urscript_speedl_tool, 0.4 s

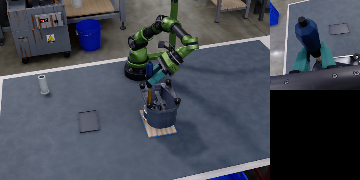R 51 864 1166, -75 63 -19, -25 0 97, 28. Camera 1209, -1 62 78, 100 2 0

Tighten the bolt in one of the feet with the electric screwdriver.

speedl(in_tool([-0.013, -0.001, 0.008, 0.00, 0.00, 0.00]), a=5)
rq_move(254)
